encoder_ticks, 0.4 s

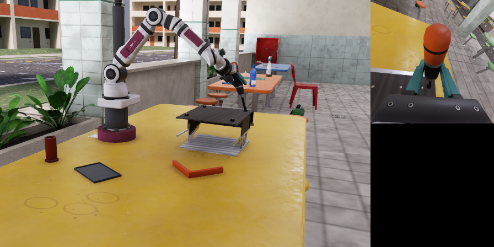R joints -2 33 95 60 64 21, 505 210 1017, 32 81 -49, 92 -16 34, 34. Camera 773 -1317 1193, -31 92 -23, 94 33 3
2027,2424,3130,2734,2781,2291,34

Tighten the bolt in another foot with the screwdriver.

2034,2432,3054,2649,2830,2402,1
